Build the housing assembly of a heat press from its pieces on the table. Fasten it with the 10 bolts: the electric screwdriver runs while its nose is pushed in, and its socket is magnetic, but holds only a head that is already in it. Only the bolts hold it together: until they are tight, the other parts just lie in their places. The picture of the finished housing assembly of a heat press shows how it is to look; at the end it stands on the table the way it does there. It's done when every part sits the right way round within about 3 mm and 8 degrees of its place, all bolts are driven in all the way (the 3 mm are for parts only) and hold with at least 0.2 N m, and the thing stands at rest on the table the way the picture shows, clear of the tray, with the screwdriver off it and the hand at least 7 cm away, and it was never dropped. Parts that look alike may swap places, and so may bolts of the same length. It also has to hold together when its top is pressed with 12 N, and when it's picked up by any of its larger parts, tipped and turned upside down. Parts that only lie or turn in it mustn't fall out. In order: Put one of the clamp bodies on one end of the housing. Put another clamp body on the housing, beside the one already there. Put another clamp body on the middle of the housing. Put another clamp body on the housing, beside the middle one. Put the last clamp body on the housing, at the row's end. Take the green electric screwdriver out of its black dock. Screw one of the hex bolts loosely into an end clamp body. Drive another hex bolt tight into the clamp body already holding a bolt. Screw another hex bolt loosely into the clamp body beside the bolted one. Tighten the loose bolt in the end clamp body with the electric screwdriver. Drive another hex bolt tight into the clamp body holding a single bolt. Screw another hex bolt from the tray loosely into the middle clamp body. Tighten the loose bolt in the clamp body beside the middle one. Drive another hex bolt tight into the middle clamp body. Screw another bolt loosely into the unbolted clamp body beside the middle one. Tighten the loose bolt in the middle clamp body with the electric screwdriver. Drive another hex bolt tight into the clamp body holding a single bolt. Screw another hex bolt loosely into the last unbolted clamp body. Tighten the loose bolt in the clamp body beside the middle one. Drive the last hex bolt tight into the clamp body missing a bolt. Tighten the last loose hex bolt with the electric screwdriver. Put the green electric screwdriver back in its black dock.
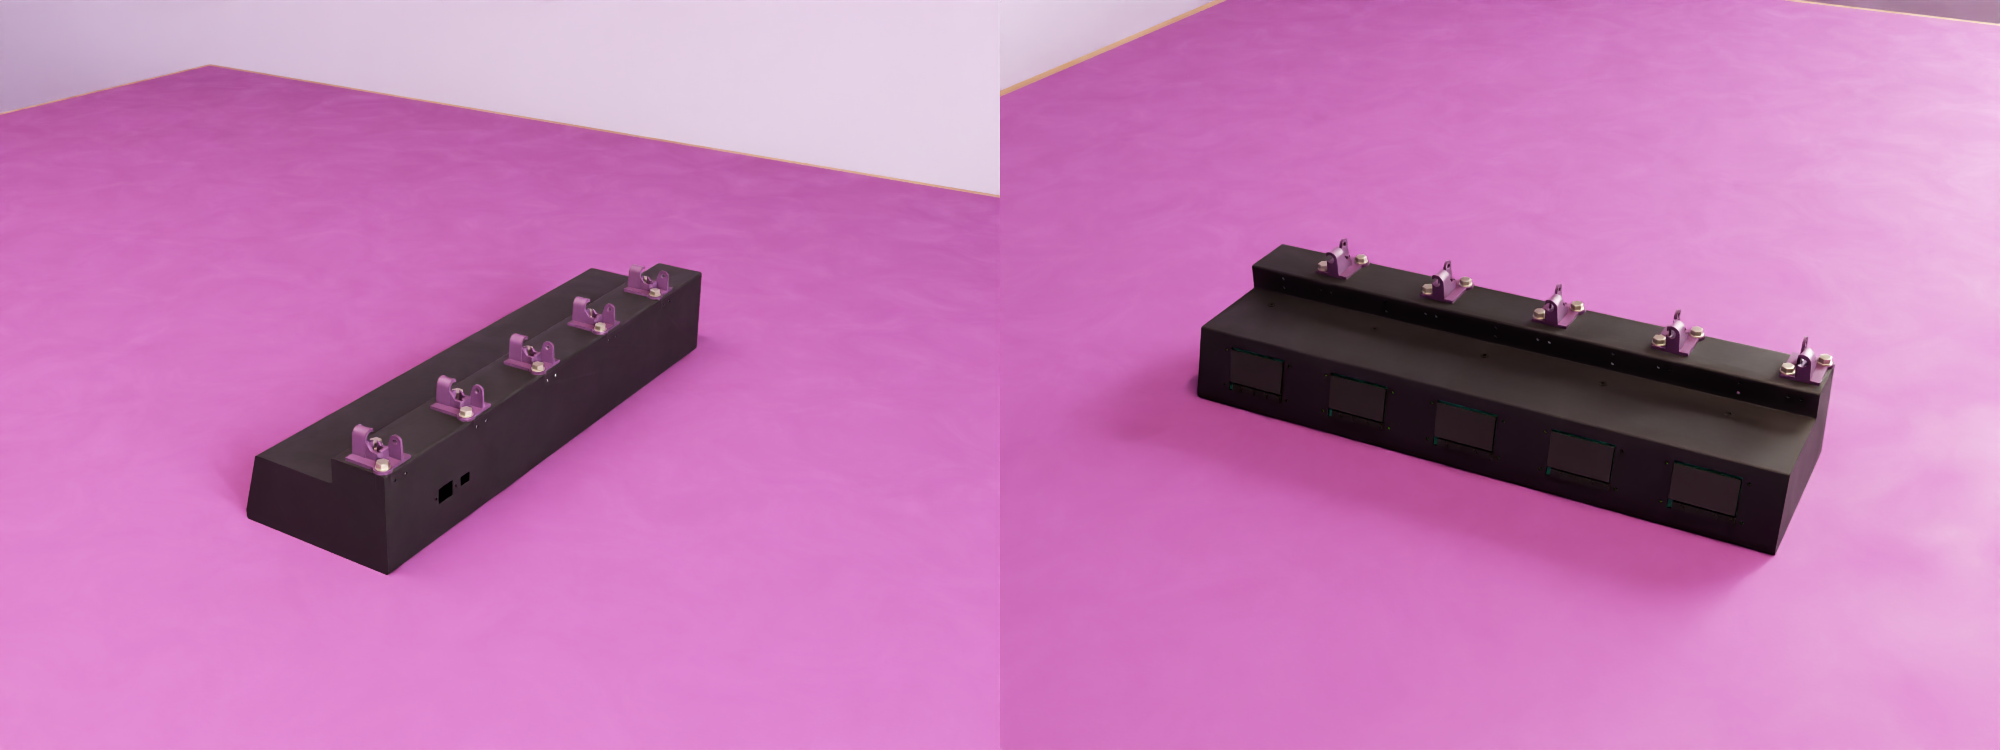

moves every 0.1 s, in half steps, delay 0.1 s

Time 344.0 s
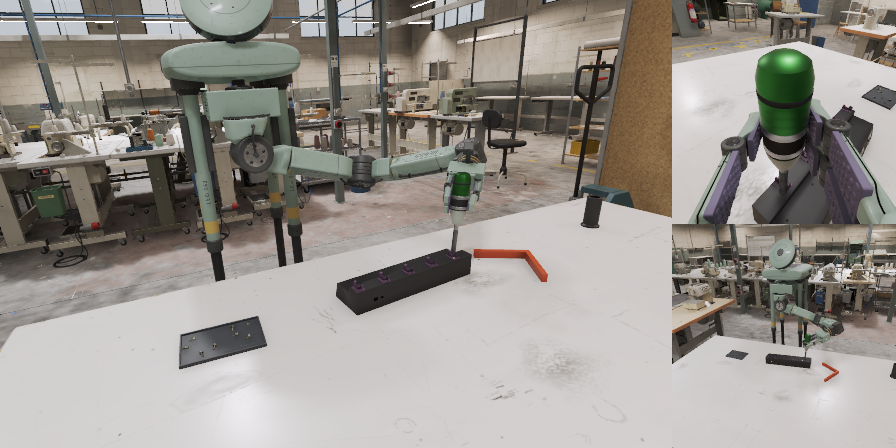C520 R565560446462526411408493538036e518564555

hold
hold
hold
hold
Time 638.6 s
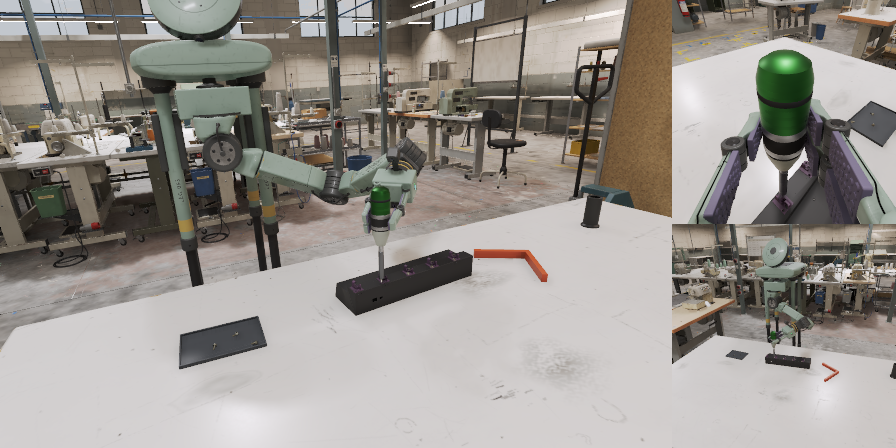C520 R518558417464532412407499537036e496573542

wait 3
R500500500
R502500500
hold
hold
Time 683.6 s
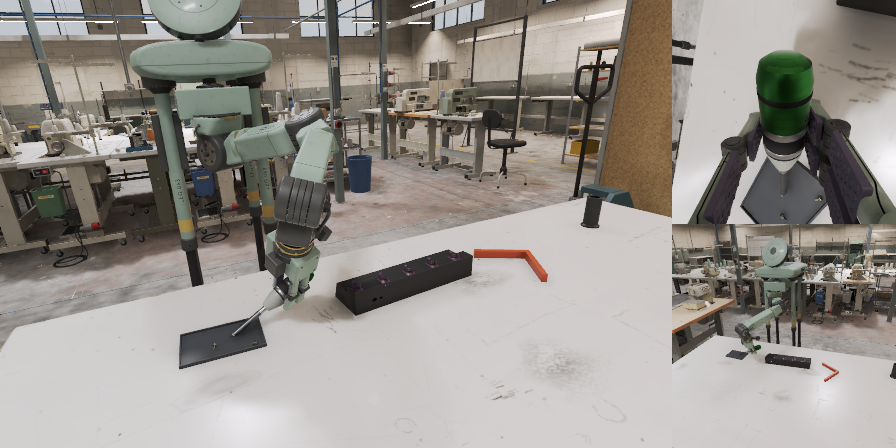C520 R470589410477586546566549443036e484522471

R480498488
R478498485
R476500483
R474500483
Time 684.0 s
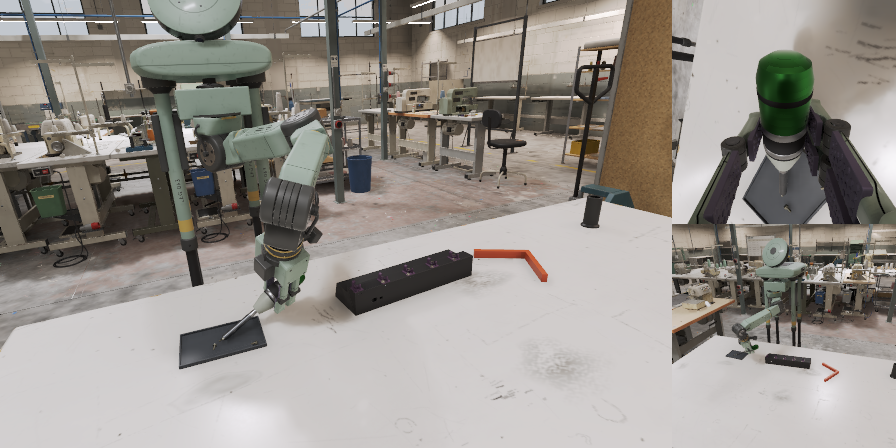C520 R466589408477586546566549443036e481522468

R472500485
R472500485
R476500485
R476500485
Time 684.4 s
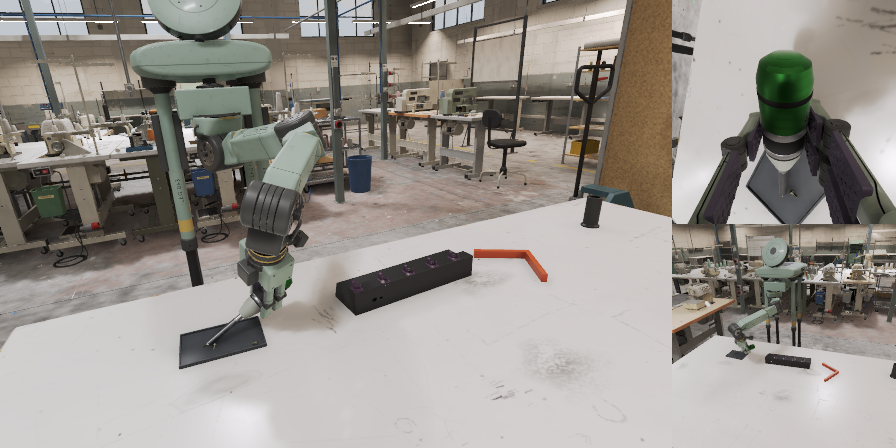C520 R460589404477586546566549443036e478523465

R476500487
R478498489
R483498490
R487498492
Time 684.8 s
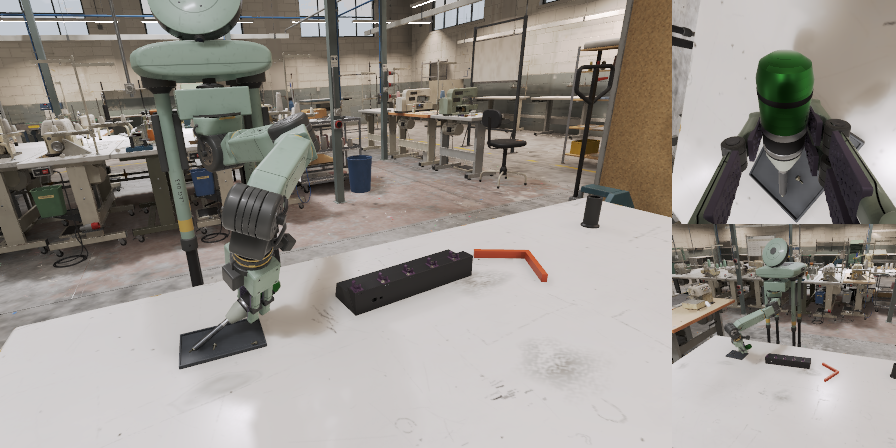C520 R455589401477586546566549443036e475523462

R489500493
hold
R498500498
R498500500
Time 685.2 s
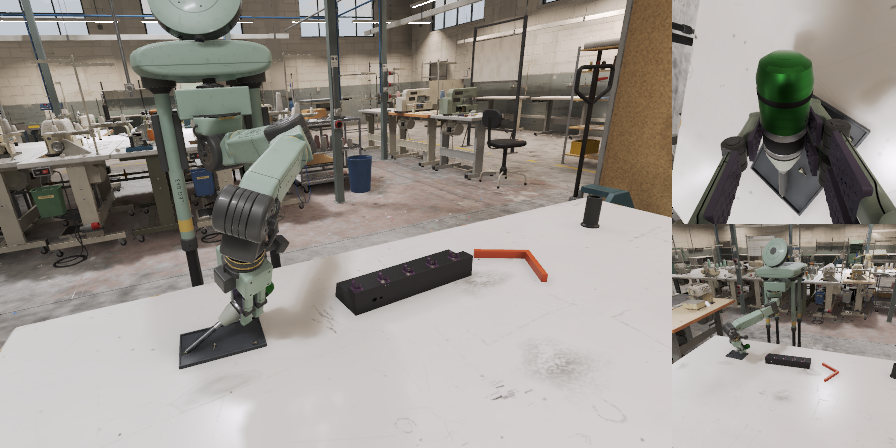C520 R452589400477586546566549443036e474524460

R496500499
hold
R498500498
R498500498
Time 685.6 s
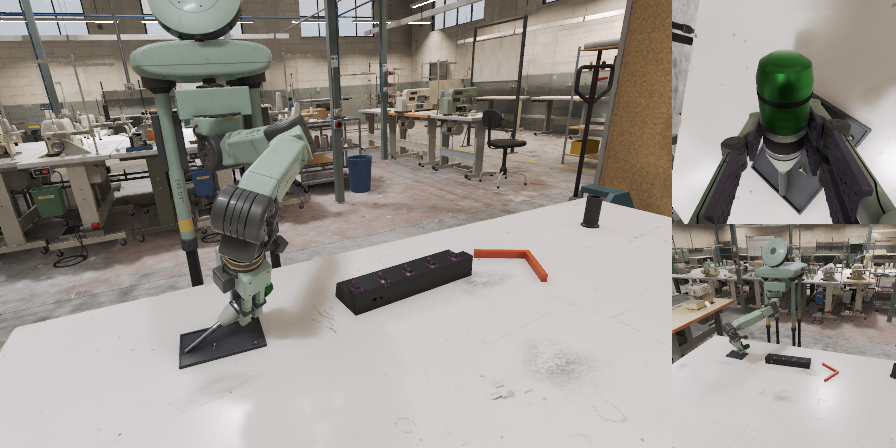C520 R452589399477586546566549443036e474524460

hold
R498498500
R502496504500498500500
R507494507502498502500e500490502
R513494508504498503500
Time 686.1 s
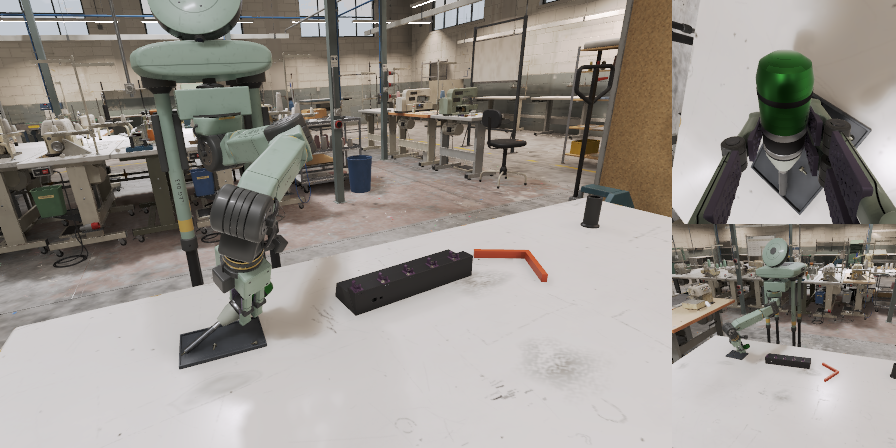C520 R452589400477586546566548443036e474523461

R515496508506496503500e498494498
R513496506
R506498503
R502498502502500500500
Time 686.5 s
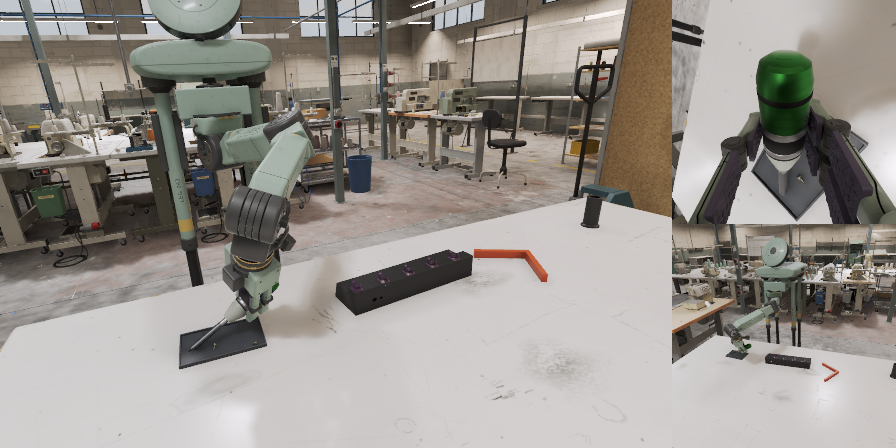C520 R455588401474583549567552446036e474522461

hold
R500498500
hold
hold
hold
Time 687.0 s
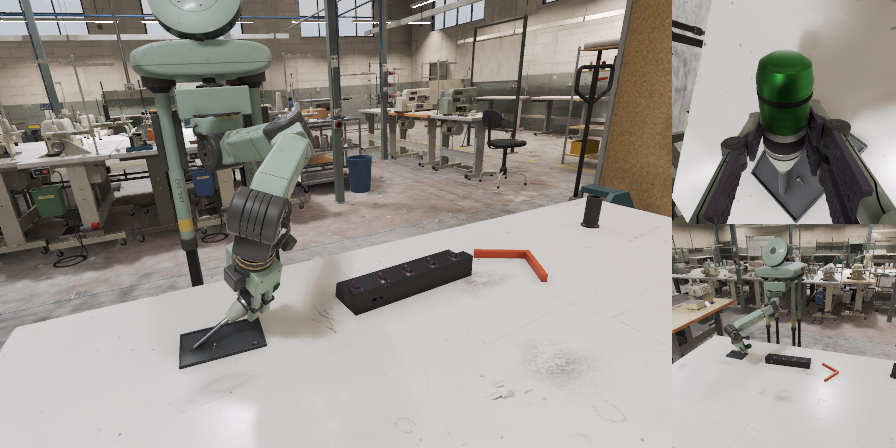C520 R455588402474583549567552447036e474522460

hold
hold
hold
hold
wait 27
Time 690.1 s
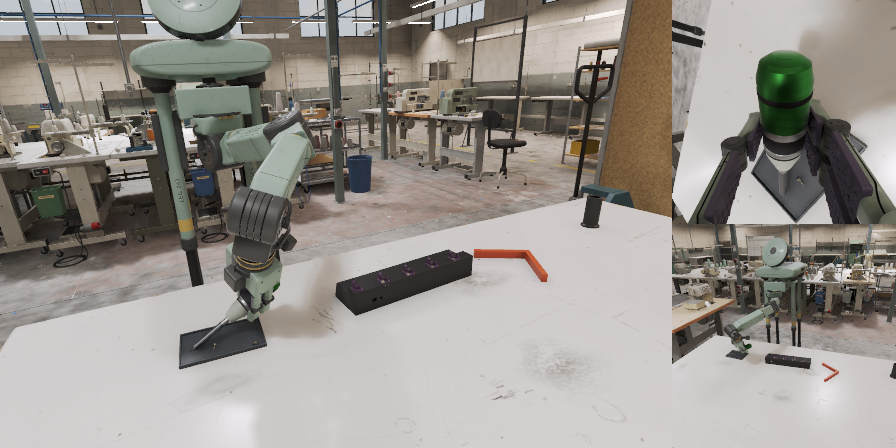C520 R455588402474583549567552447036e474522460

hold
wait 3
R500496500
R504480501
R510460501498500502500
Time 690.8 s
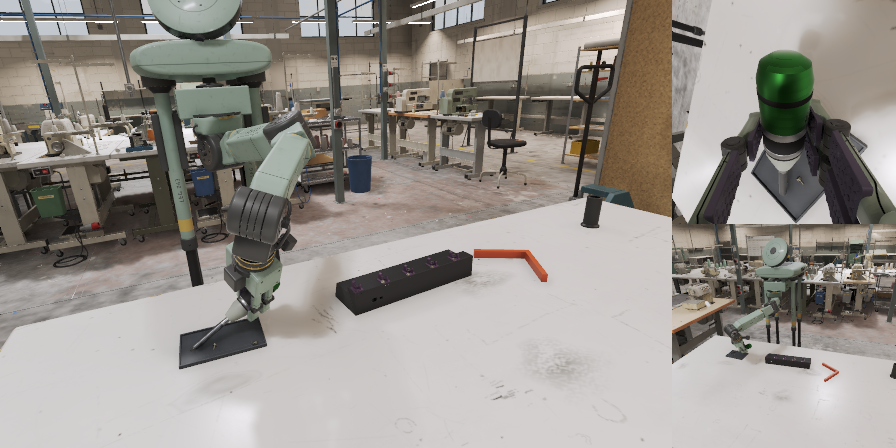C520 R455588402474583550567552447036e474522460

R514458502482512502500
R519470504462526503500
R519476504452534504500
R518478502450536504500
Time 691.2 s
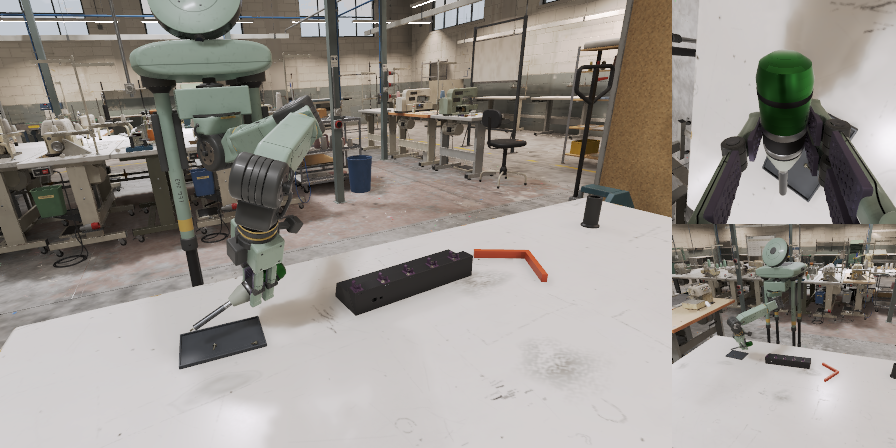C520 R459581402479591536558541430036e479515467

R520482501452538502500
R525484503452540500500
R525484505451542496500
R525484505453540494500e545514585
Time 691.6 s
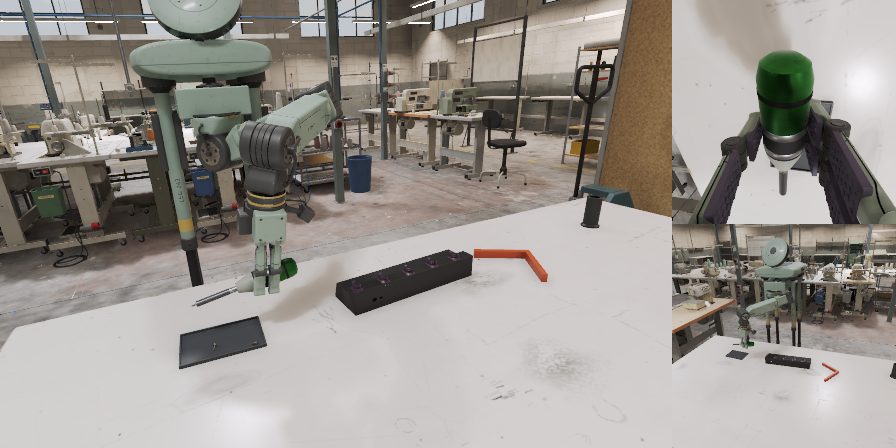C520 R463577403485599505532510406036e489508485

R527484503455542492500
R529484502454542490500
R529482502454542488500
R531482502456542485500
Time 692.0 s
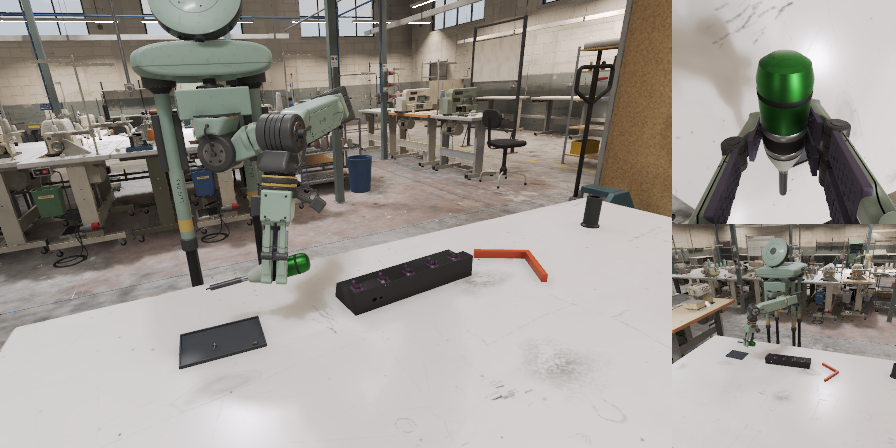C520 R469574403489596475500475403036e498510504

R533482504455544482500
R533480504455542480500
R535476504455542478500
R539474503457542475500
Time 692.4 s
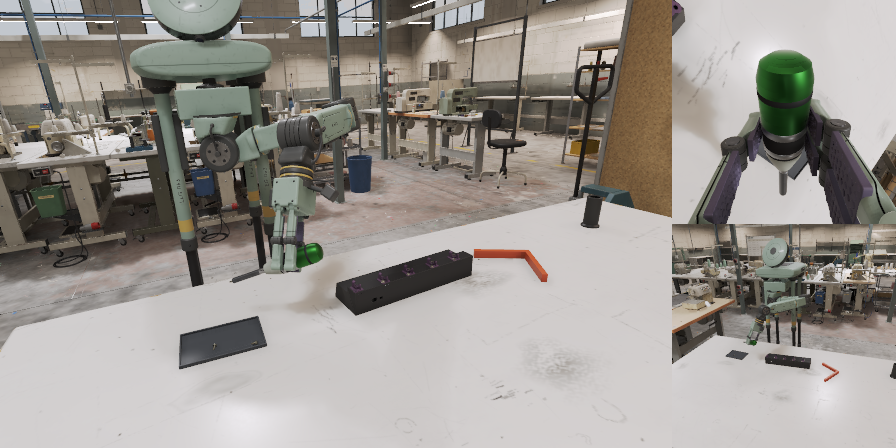C520 R476570404490584447465447423036e503517522

R543472507456540471500
R545472508456538471500
R548470510458536469500
R552468512457536465500
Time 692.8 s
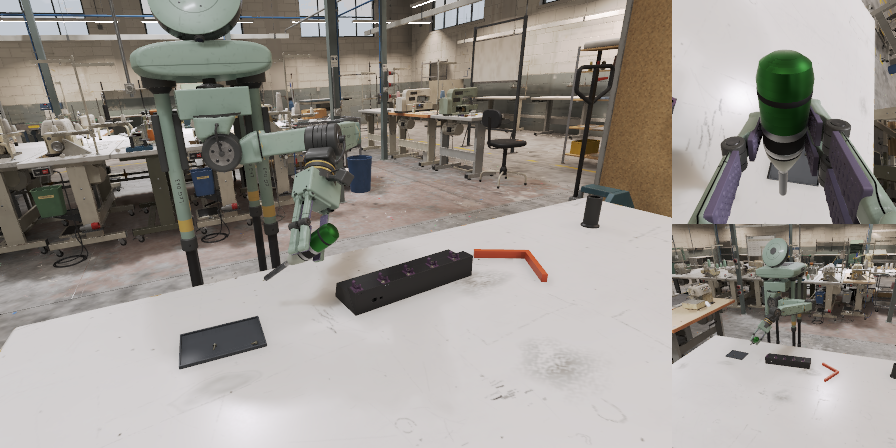C520 R486564405486565425433438459036e504531539

R557466517457536465500
R563462522457536463500
R568462526461534461500
R574462529460534459500
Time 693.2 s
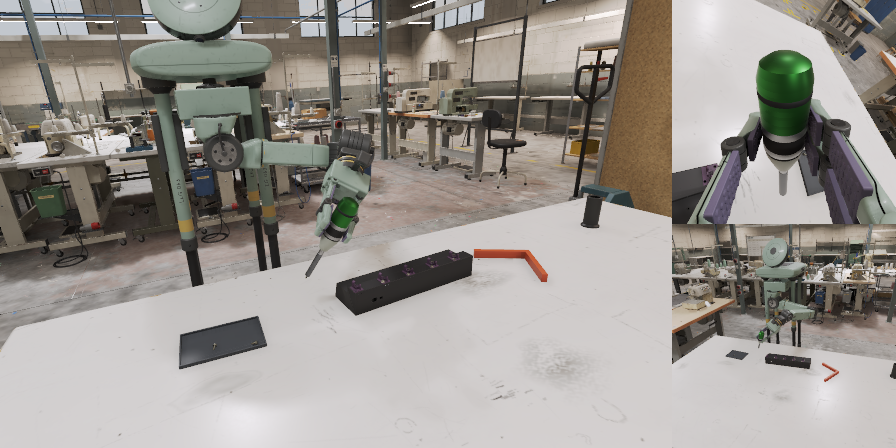C520 R499557409479543412412453498036e502550550

R575464535463534462500
R576468539469532464500
R570478540476528469500
R555492537483522476500
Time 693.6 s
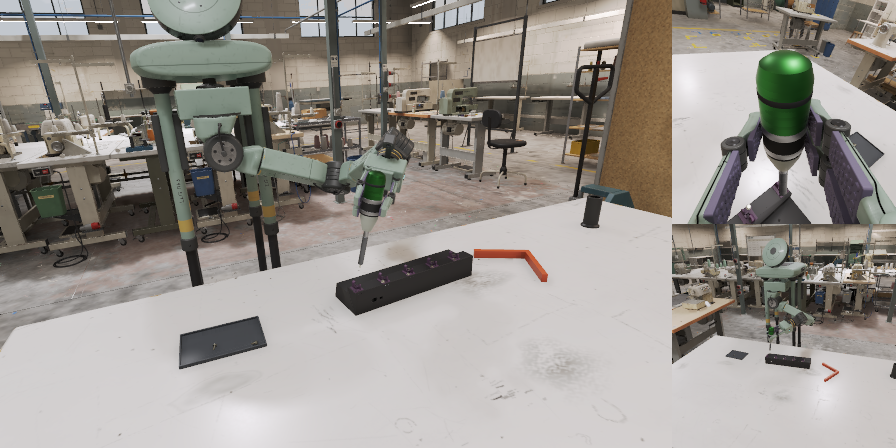C520 R516549417467528410406483529036e498567548

R536508528490514485500
R516518512
R504516503
hold
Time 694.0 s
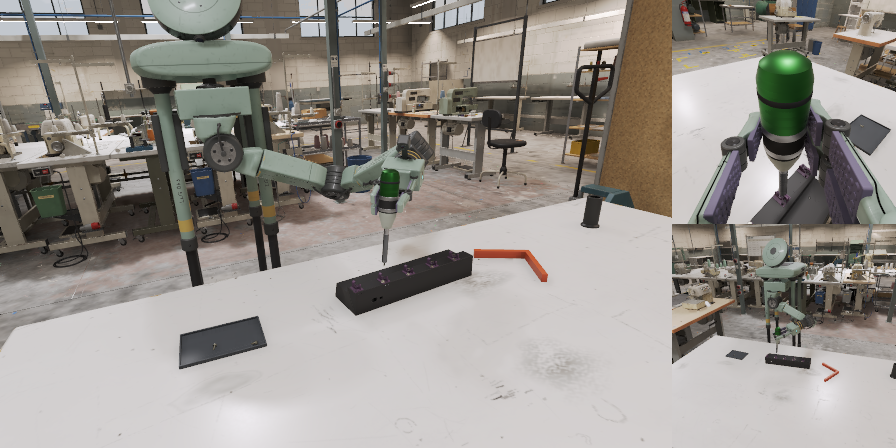C520 R523552422462525411407493537036e497570545

hold
hold
hold
hold
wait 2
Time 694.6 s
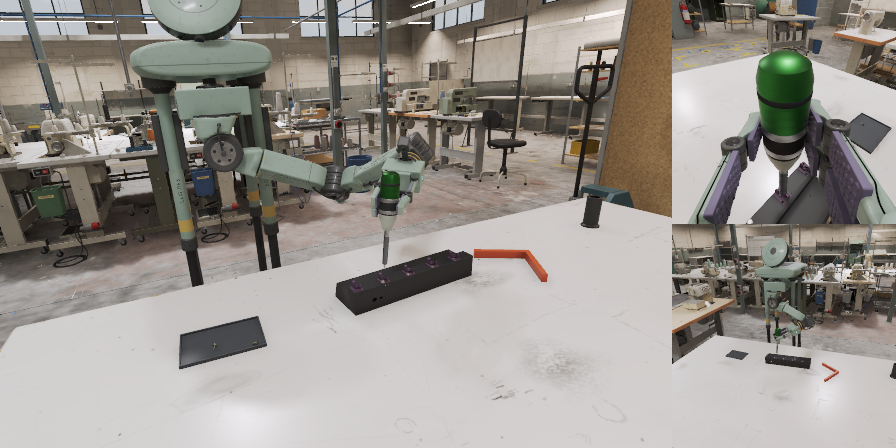C520 R523552422462526411407493537036e497570545

hold
hold
hold
hold
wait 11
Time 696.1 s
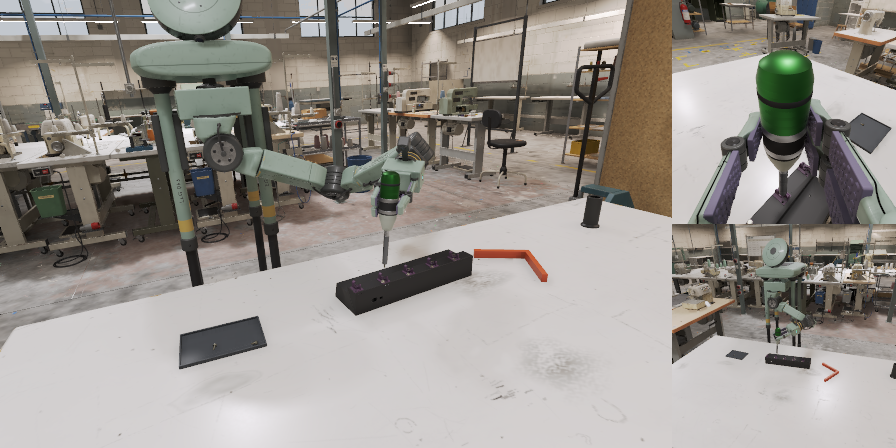C520 R523552422462526411407493537036e497570545

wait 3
R500502500
R500504500
R498506500
R498508502
R498510502
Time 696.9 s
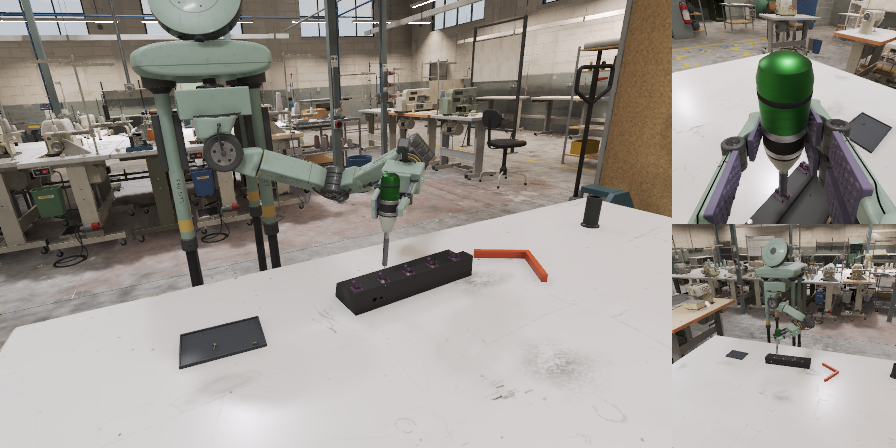C520 R523553422462526411407493537036e497571545

R500510500
R500510500
R500510500
R500508500
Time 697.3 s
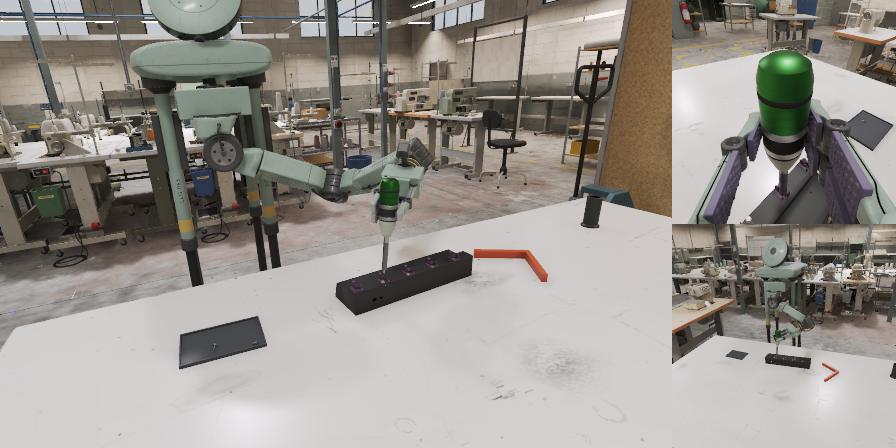C520 R523556422462526411407493537036e496572546

R500506500
R500504502
R500502502
R500502500
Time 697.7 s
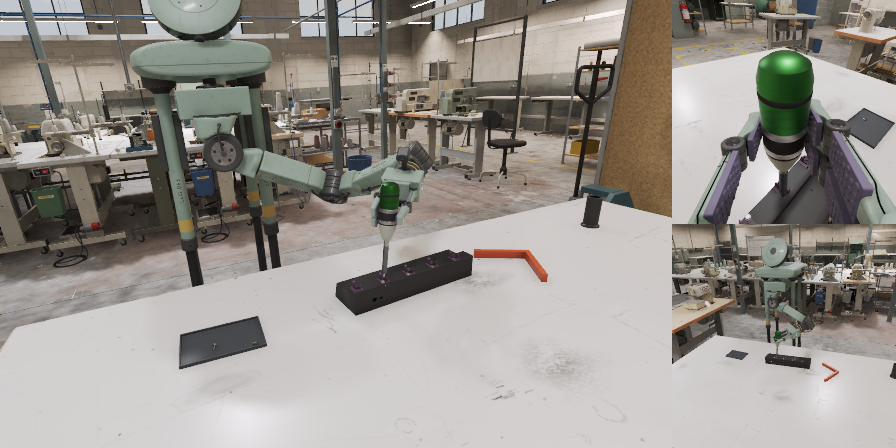C520 R523557423462526411407493537036e496573546

R498502500
R498502500
R500502502
hold
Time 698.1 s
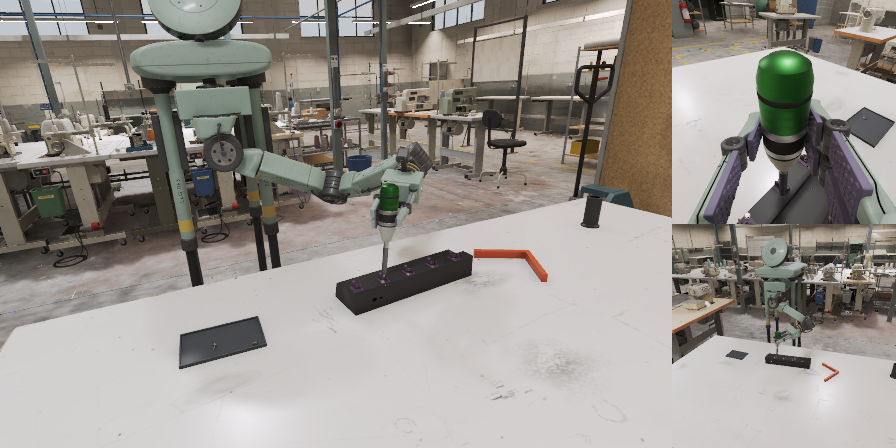C520 R523558423462526411407493537036e495574546

R500500500
R500500500
R500502502
hold
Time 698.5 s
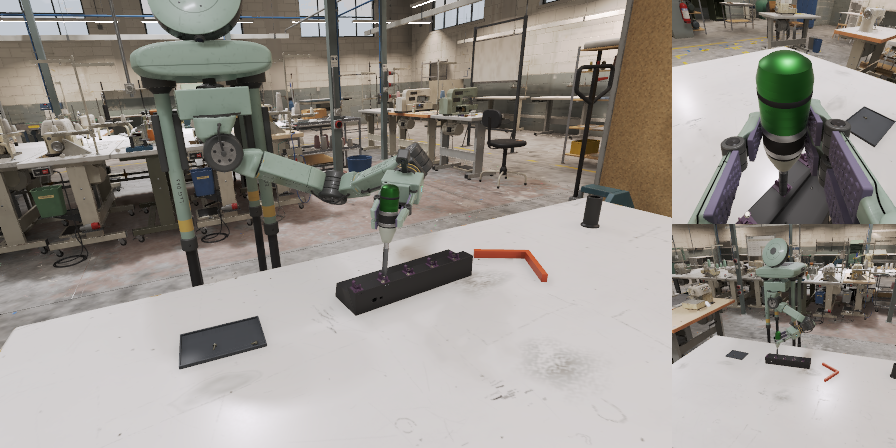C520 R523559423462526411407493537036e495574546

R500500500
hold
R500502500
R500502500
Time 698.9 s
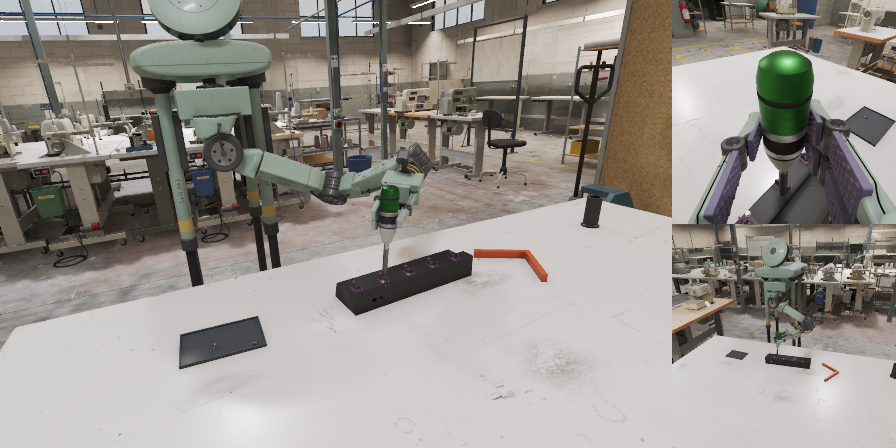C520 R523559423462526411407493537036e495574546

R500498500
hold
hold
hold
hold
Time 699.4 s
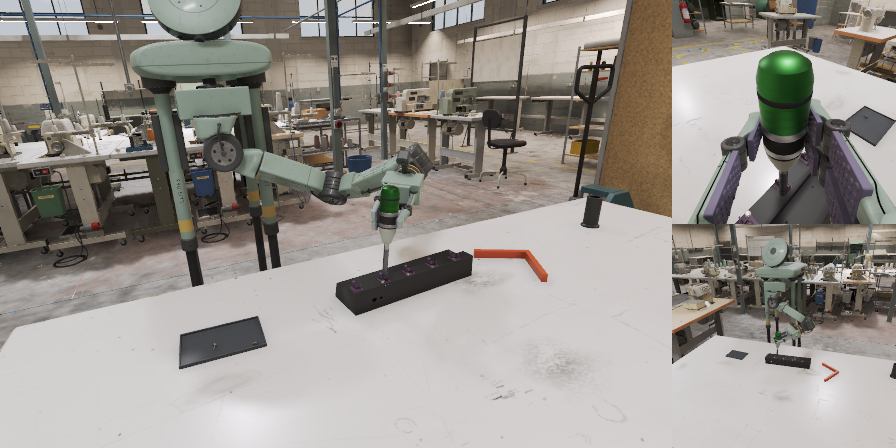C520 R523559423462526411407493537036e495574546

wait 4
R500500500
R500502500
R500504500
R500506500
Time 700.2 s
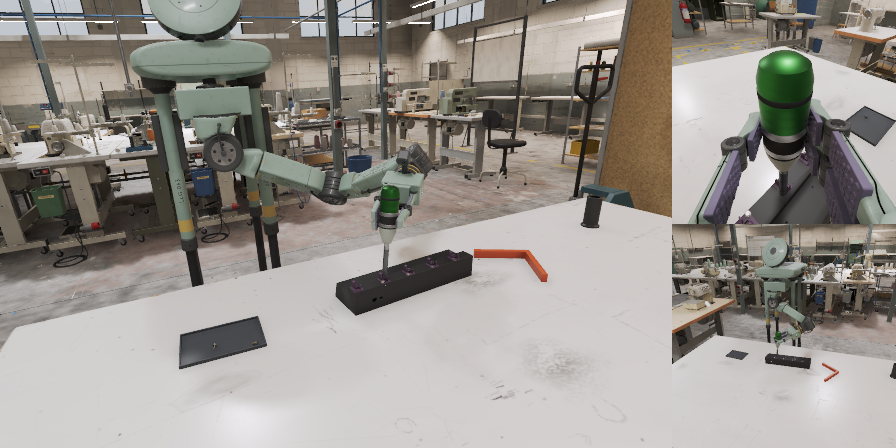C520 R523559423462525411407493537036e495574546

R500508500
R500508500
R500508498
R500508498
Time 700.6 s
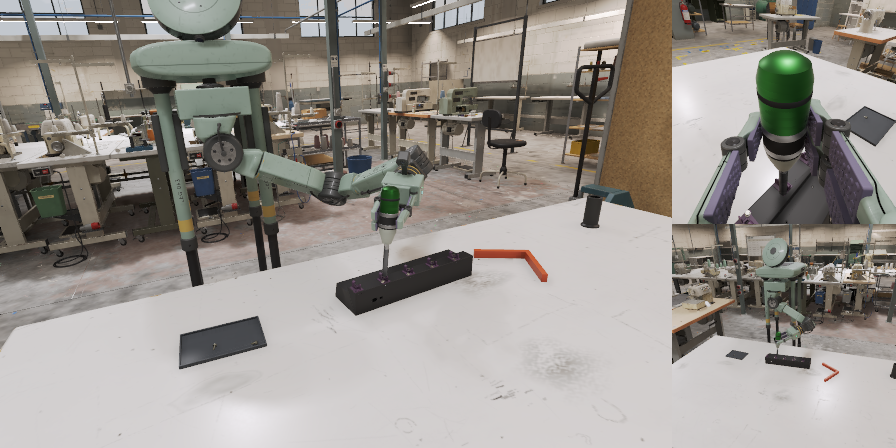C520 R523559423462525411407493537036e495575546

hold
hold
hold
hold
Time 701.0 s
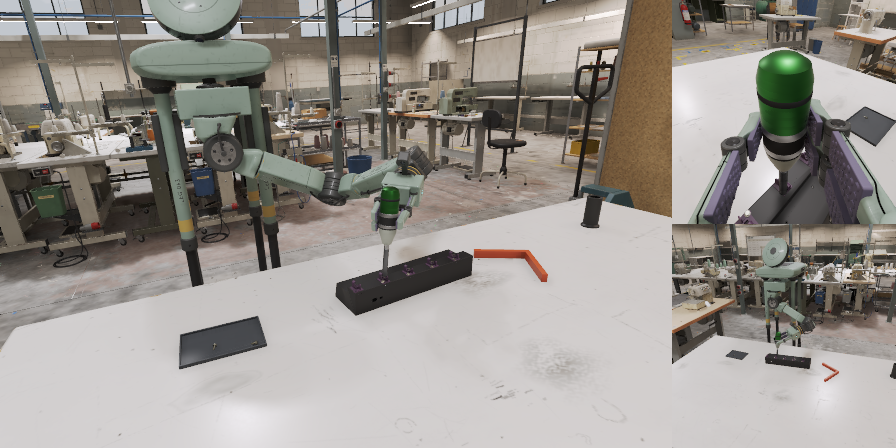C520 R523560423462525411407493537036e495575546

hold
hold
R500508500
hold
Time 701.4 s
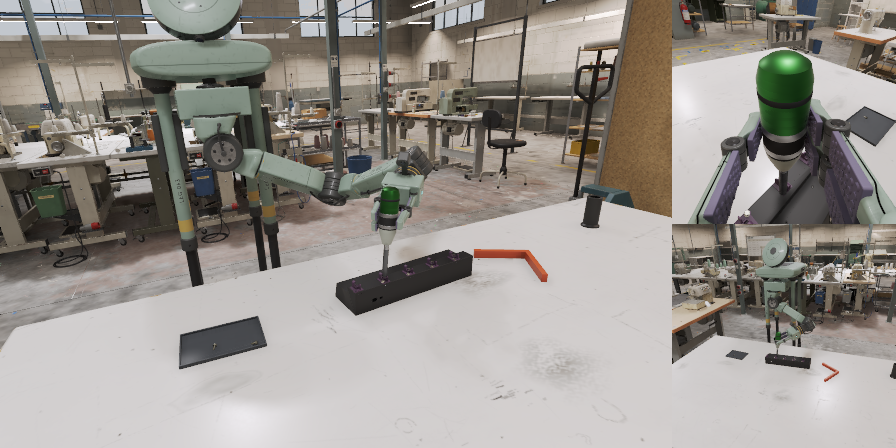C520 R523560423462525411407493537036e495575546

hold
hold
hold
hold
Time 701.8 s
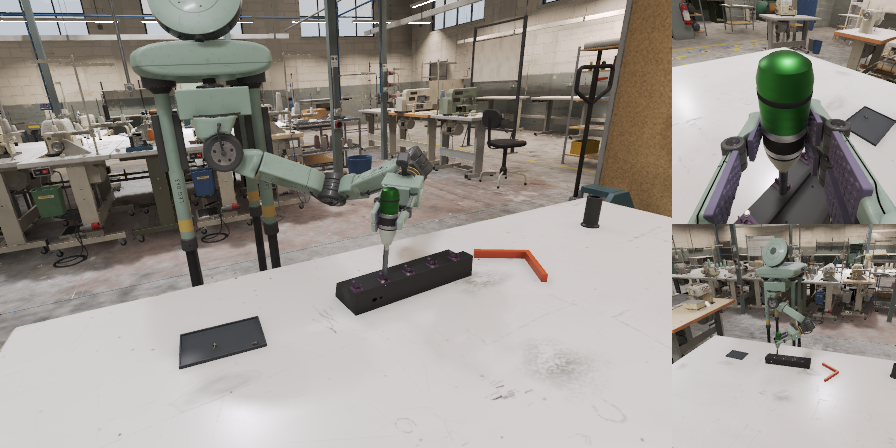C520 R523560423462525411407493537036e495575546

R500508500
hold
hold
hold
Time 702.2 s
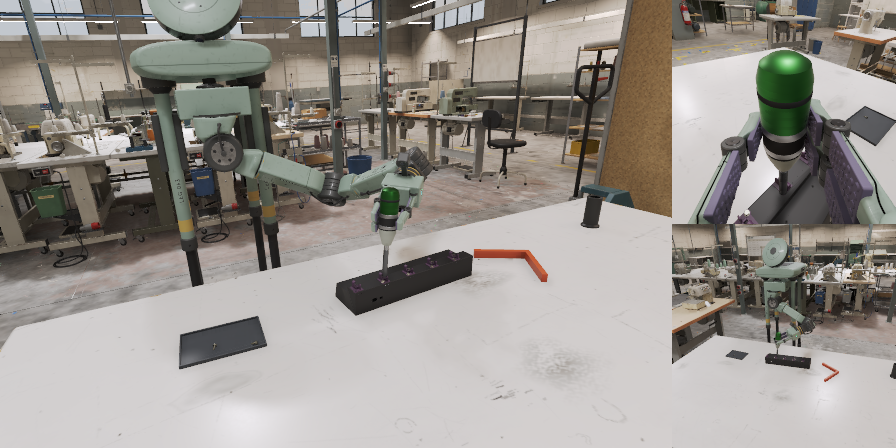C520 R523560423462525411407493537036e495576546

hold
hold
hold
hold
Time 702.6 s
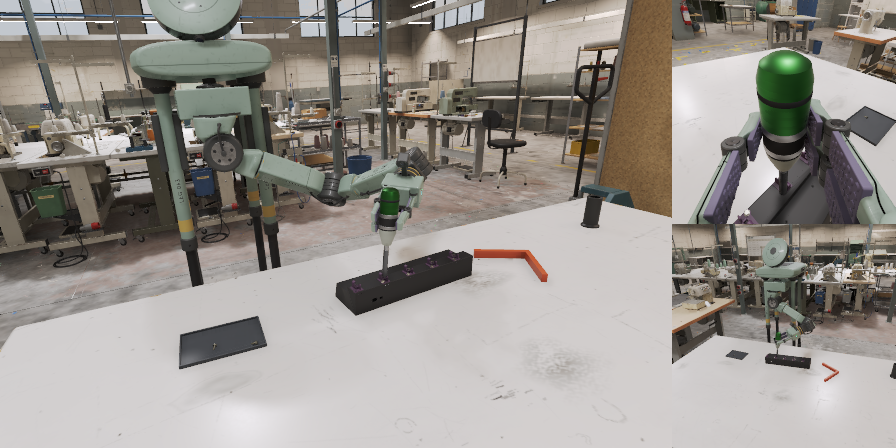C520 R523560423462525411407493537036e495576546

hold
R500508500
hold
hold
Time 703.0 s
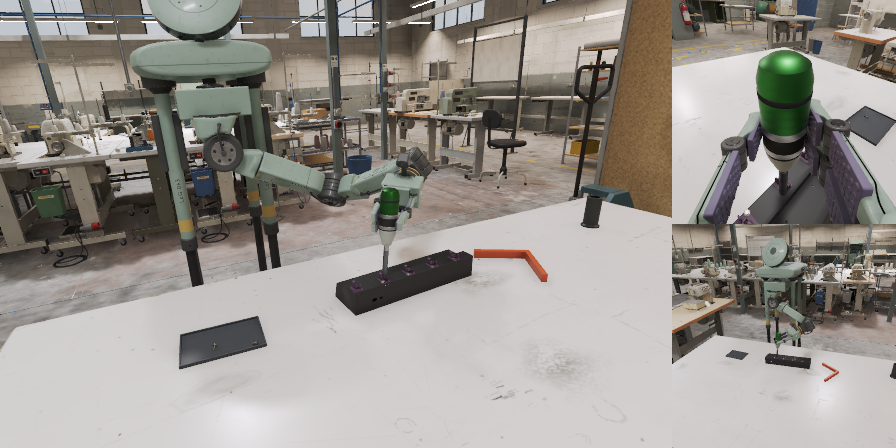C520 R523560423462525411407493537036e494576546

hold
hold
R500508498
hold
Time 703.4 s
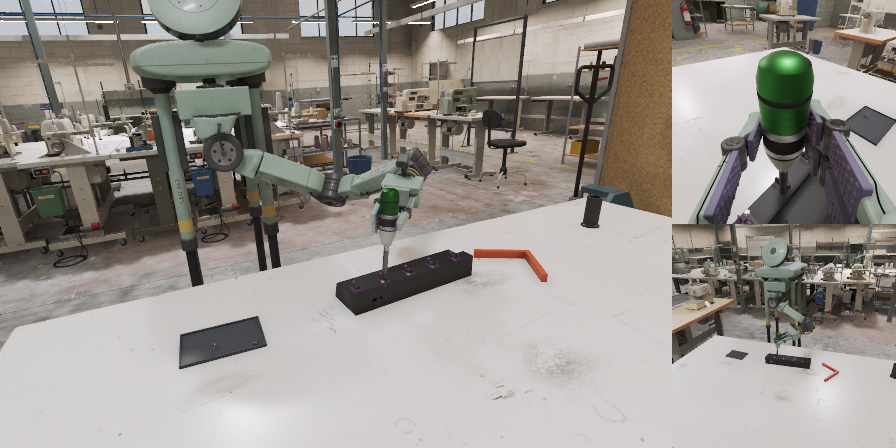C520 R523560423462524411407493537036e494576546

hold
R500502500
R500498500
R500498500
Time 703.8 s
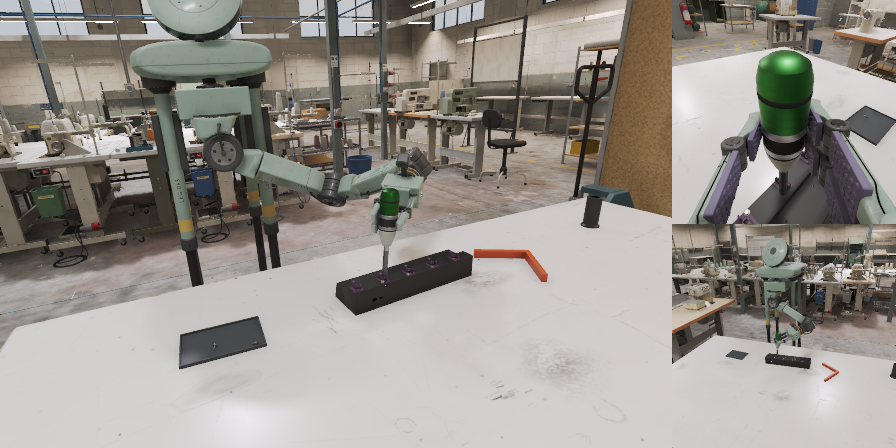C520 R523560423462525411407493537036e495576546

hold
hold
hold
hold
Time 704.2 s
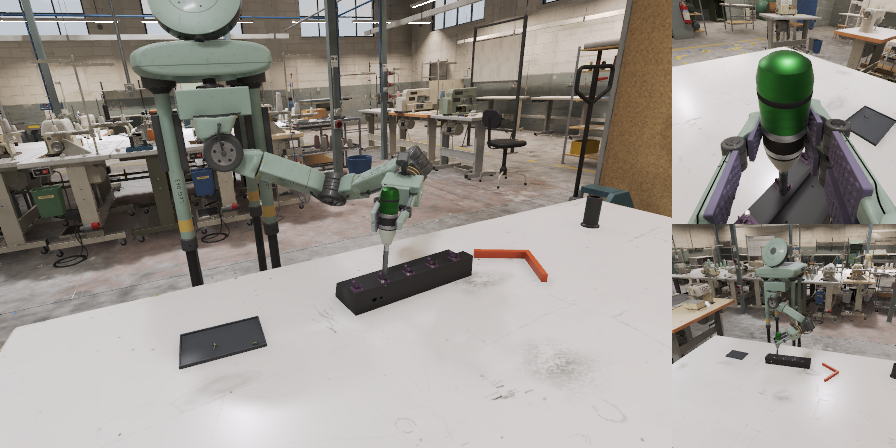C520 R523560423462525411407493537036e495575546

hold
hold
hold
hold
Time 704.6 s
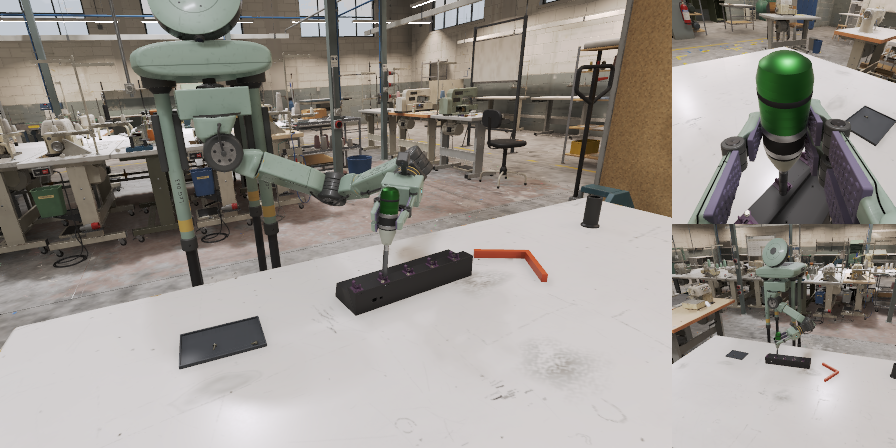C520 R523560423462525411407493537036e495575546

hold
hold
hold
hold
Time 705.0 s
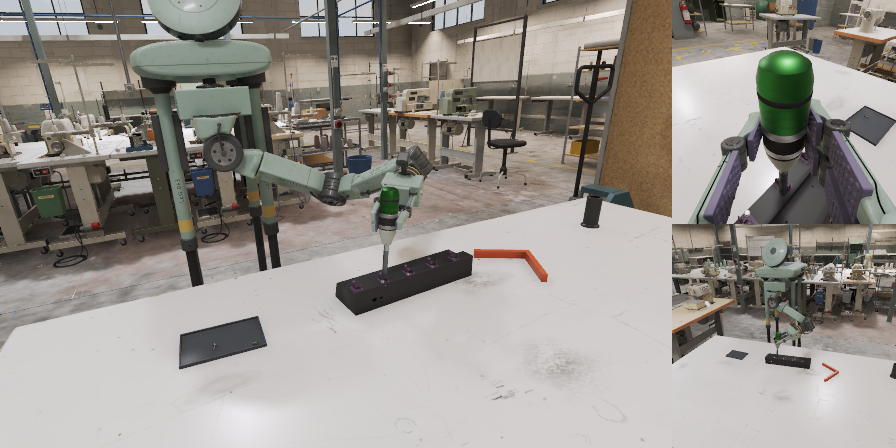C520 R523560423462525411407493537036e495575546

hold
hold
hold
hold
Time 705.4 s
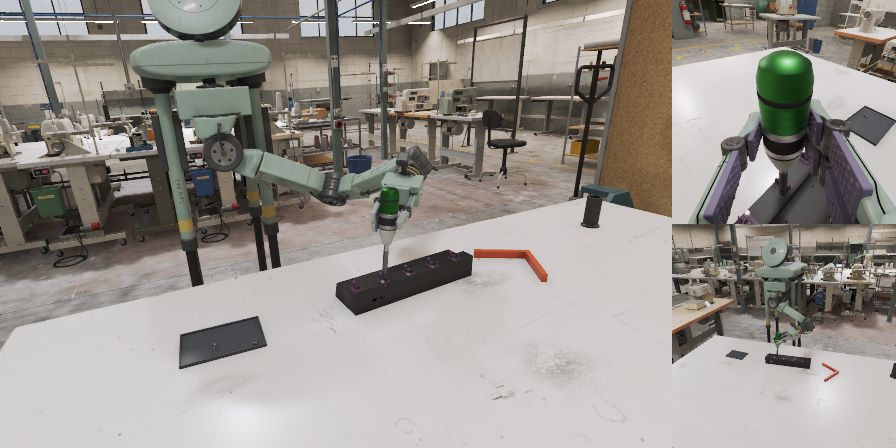C520 R523560423462525411407493537036e495575546

hold
hold
hold
hold
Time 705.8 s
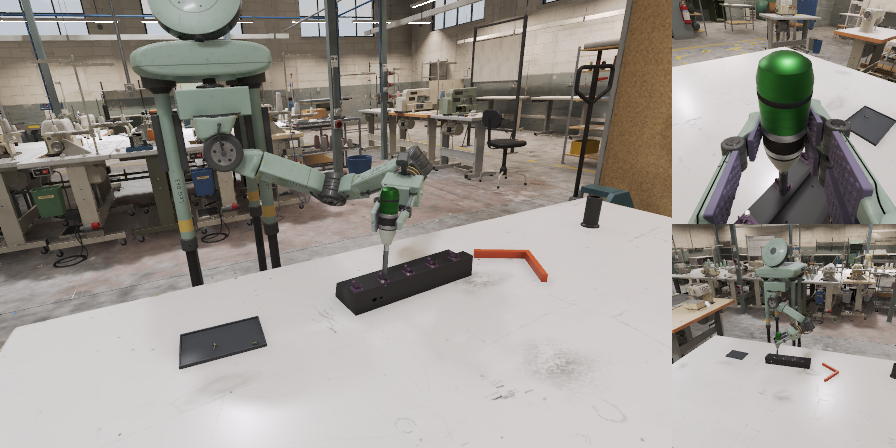C520 R523560423462525411407493537036e495575546

hold
hold
hold
hold
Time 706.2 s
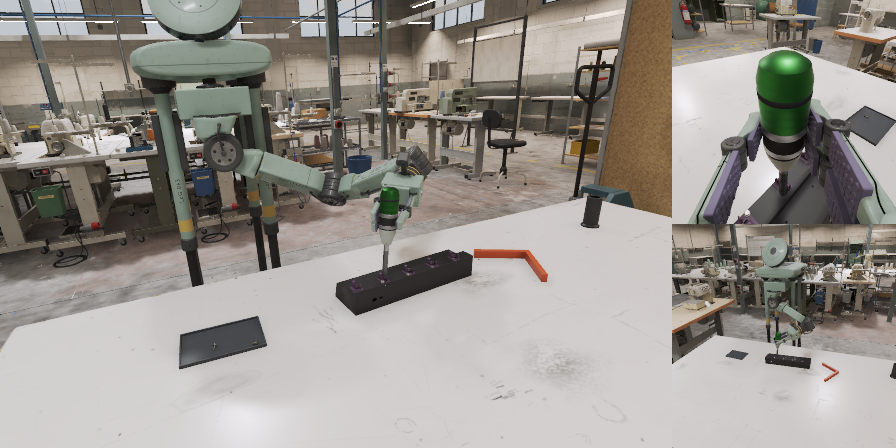C520 R523560423462525411407493537036e495575546

hold
hold
hold
hold
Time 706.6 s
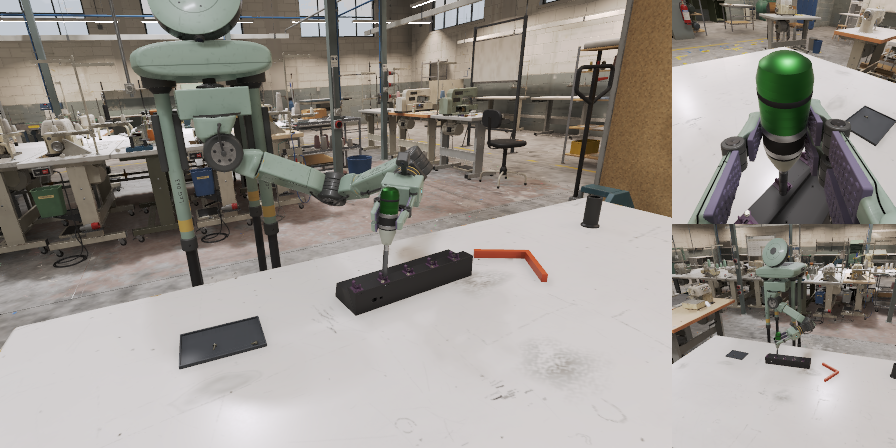C520 R523560423462525411407493537036e495575546

hold
hold
hold
hold
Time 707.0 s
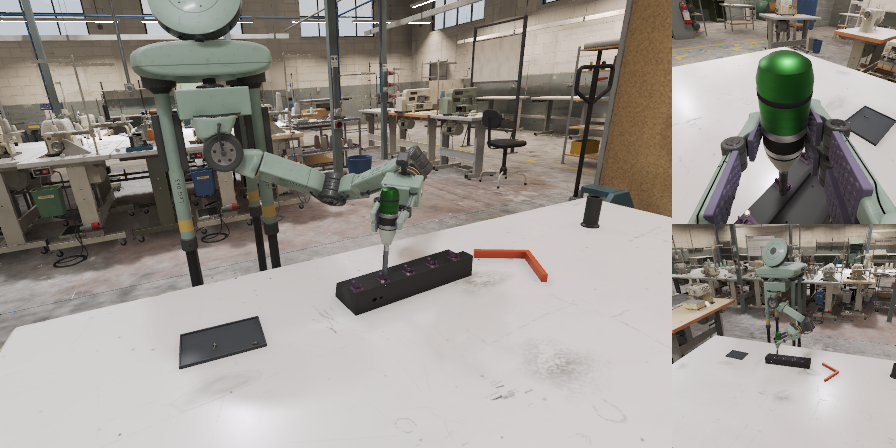C520 R523560423462525411407493537036e495575546

hold
hold
hold
hold
